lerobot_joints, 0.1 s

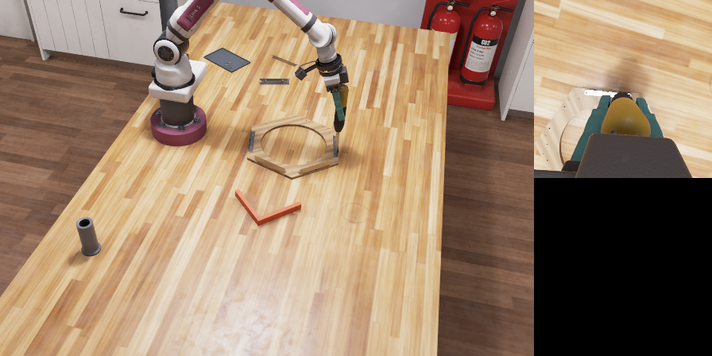R joints 0 31 96 -5 42 -26, 490 11 155, 29 5 -96, 19 -98 0, 31. Camera 603 -1361 1107, -17 73 -66, 97 25 2
{"j1.pos": 0.3, "j2.pos": 30.8, "j3.pos": 96.3, "j4.pos": -5.4, "j5.pos": 42.2, "j6.pos": -25.7, "grip.pos": 38}

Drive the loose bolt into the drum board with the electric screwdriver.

{"j1.pos": 0.3, "j2.pos": 31.0, "j3.pos": 96.6, "j4.pos": -5.3, "j5.pos": 41.7, "j6.pos": -25.4, "grip.pos": 0}
